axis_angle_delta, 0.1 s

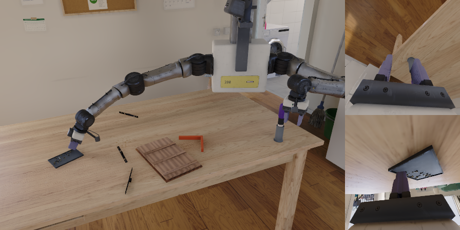R 430 -879 34, 19 -48 -86, 93 36 0, 0. L 424 202 192, 1 -1 -100, -50 -87 0, 46. Base. Camera 1559 -203 763, -90 -11 -43, -10 99 -4

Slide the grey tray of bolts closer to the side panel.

right position: 0.0 0.0 -0.4; gripper: 0.0
left position: 0.0 0.0 0.0
base: 0.0 0.0 0.0
